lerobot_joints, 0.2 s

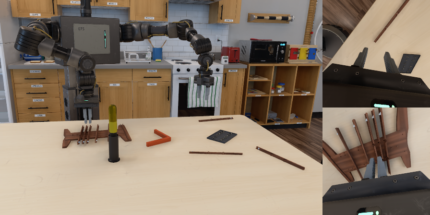R joints 86 24 -112 108 -69 -10 18, 459 -171 83, 1 0 -100, -43 -90 0, 8. L joints 99 43 -124 71 -66 15 36, 582 466 149, -1 0 -100, 99 12 -1, 46. Torso joints 764. Base. Camera 1668 -611 503, -78 56 -27, 58 81 2
{"right_j1.pos": 86.3, "right_j2.pos": 23.8, "right_j3.pos": -111.5, "right_j4.pos": 107.6, "right_j5.pos": -69.3, "right_j6.pos": -10.5, "right_j7.pos": 18.2, "right_grip.pos": 8, "left_j1.pos": 98.9, "left_j2.pos": 43.3, "left_j3.pos": -124.2, "left_j4.pos": 70.8, "left_j5.pos": -65.6, "left_j6.pos": 15.1, "left_j7.pos": 35.9, "left_grip.pos": 42, "t1.pos": 764.5, "forward.pos": 0.0, "left.pos": 0.0, "turn_left.pos": 0.0}

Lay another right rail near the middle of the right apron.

{"right_j1.pos": 87.6, "right_j2.pos": 24.1, "right_j3.pos": -111.0, "right_j4.pos": 108.8, "right_j5.pos": -70.2, "right_j6.pos": -9.4, "right_j7.pos": 19.2, "right_grip.pos": 8, "left_j1.pos": 93.9, "left_j2.pos": 42.0, "left_j3.pos": -125.7, "left_j4.pos": 63.1, "left_j5.pos": -61.5, "left_j6.pos": 16.9, "left_j7.pos": 17.5, "left_grip.pos": 42, "t1.pos": 751.5, "forward.pos": 0.0, "left.pos": 0.0, "turn_left.pos": 0.0}
